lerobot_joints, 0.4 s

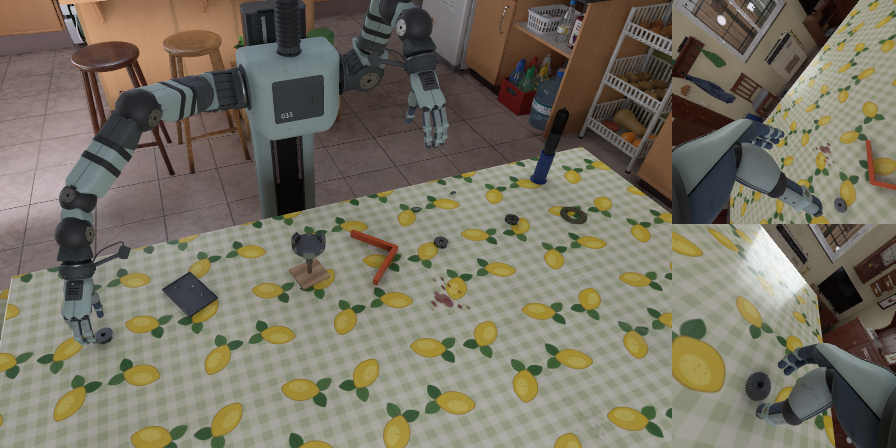R joints 119 36 -30 60 -26 -16 -8, 561 -589 41, 0 0 -100, 96 -30 0, 52, tips 12 8 105, 20 72 106, 5 72 105, -8 34 55. L joints 163 7 28 85 36 -40 -13, 550 137 361, 0 0 -100, -100 0 0, 81, tips 13 10 103, 18 -89 104, 3 -89 105, -11 -90 102. Torso joints 605. Base. Camera 1289 -321 882, -69 26 -68, 34 94 1
{"right_j1.pos": 119.5, "right_j2.pos": 36.3, "right_j3.pos": -30.1, "right_j4.pos": 60.1, "right_j5.pos": -26.2, "right_j6.pos": -15.6, "right_j7.pos": -8.5, "right_grip.pos": 64, "right_thumb_x.pos": 12.2, "right_thumb_y.pos": 7.5, "right_thumb_z.pos": 104.6, "right_index_x.pos": 19.9, "right_index_y.pos": 71.6, "right_index_z.pos": 105.6, "right_middle_x.pos": 5.4, "right_middle_y.pos": 71.7, "right_middle_z.pos": 105.3, "right_ring_x.pos": -8.3, "right_ring_y.pos": 34.2, "right_ring_z.pos": 55.0, "left_j1.pos": 163.5, "left_j2.pos": 7.4, "left_j3.pos": 28.3, "left_j4.pos": 85.1, "left_j5.pos": 36.0, "left_j6.pos": -40.1, "left_j7.pos": -12.8, "left_grip.pos": 100, "left_thumb_x.pos": 12.6, "left_thumb_y.pos": 10.3, "left_thumb_z.pos": 103.3, "left_index_x.pos": 17.8, "left_index_y.pos": -89.0, "left_index_z.pos": 104.3, "left_middle_x.pos": 3.4, "left_middle_y.pos": -89.5, "left_middle_z.pos": 105.3, "left_ring_x.pos": -10.6, "left_ring_y.pos": -90.1, "left_ring_z.pos": 102.1, "t1.pos": 605.4, "forward.pos": 0.0, "left.pos": 0.0, "turn_left.pos": 0.0}

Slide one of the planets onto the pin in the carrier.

{"right_j1.pos": 118.3, "right_j2.pos": 36.0, "right_j3.pos": -29.4, "right_j4.pos": 60.4, "right_j5.pos": -25.8, "right_j6.pos": -14.4, "right_j7.pos": -8.4, "right_grip.pos": 64, "right_thumb_x.pos": 12.3, "right_thumb_y.pos": 8.1, "right_thumb_z.pos": 104.5, "right_index_x.pos": 19.9, "right_index_y.pos": 71.5, "right_index_z.pos": 105.5, "right_middle_x.pos": 5.3, "right_middle_y.pos": 71.6, "right_middle_z.pos": 105.4, "right_ring_x.pos": -8.3, "right_ring_y.pos": 34.2, "right_ring_z.pos": 55.1, "left_j1.pos": 163.5, "left_j2.pos": 7.4, "left_j3.pos": 28.3, "left_j4.pos": 85.1, "left_j5.pos": 36.0, "left_j6.pos": -40.1, "left_j7.pos": -12.8, "left_grip.pos": 100, "left_thumb_x.pos": 12.6, "left_thumb_y.pos": 10.3, "left_thumb_z.pos": 103.3, "left_index_x.pos": 17.8, "left_index_y.pos": -89.0, "left_index_z.pos": 104.3, "left_middle_x.pos": 3.4, "left_middle_y.pos": -89.5, "left_middle_z.pos": 105.3, "left_ring_x.pos": -10.6, "left_ring_y.pos": -90.1, "left_ring_z.pos": 102.1, "t1.pos": 605.4, "forward.pos": 0.0, "left.pos": 0.0, "turn_left.pos": 0.0}
